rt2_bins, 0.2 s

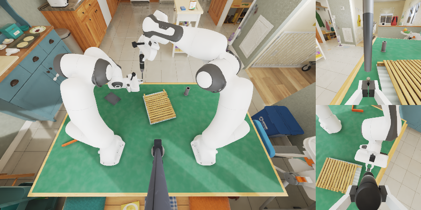R 597 115 1162, -25 50 -83, 87 49 3, 36. L 588 152 917, 26 -96 -14, -96 -26 0, 2. Head 0 60. Camera -93 0 1656, 50 0 -87, 0 -100 0

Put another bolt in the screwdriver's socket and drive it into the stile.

0 127 129 123 128 128 128 171 128 128 128 128 128 128 255 128 128
